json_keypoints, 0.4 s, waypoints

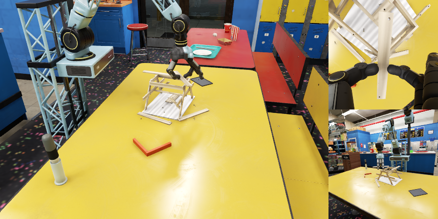R 643 -70 212, 4 2 -100, 90 44 5, 17, tips 0 -22 158, 30 109 170, 0 19 160, -30 100 173. Base. Camera 729 -1325 729, -13 86 -49, 99 14 -1
{"arm": {"points": [637.9, -73.1, 331.5, 626.5, -78.6, 210.7, 660.0, -62.0, 212.6], "thumb": [0.0, -21.9, 157.6], "index": [30.3, 108.8, 169.8], "middle": [0.0, 18.8, 160.4], "ring": [-30.3, 100.2, 173.2]}, "base": [0.0, 0.0, 0.000]}

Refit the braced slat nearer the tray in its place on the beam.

{"arm": {"points": [637.5, -68.5, 338.7, 631.8, -69.5, 218.3, 654.5, -70.4, 219.4], "thumb": [0.0, -18.8, 156.7], "index": [30.3, 110.7, 168.7], "middle": [0.0, 14.3, 158.6], "ring": [-30.3, 99.8, 173.4]}, "base": [0.0, 0.1, 0.000]}
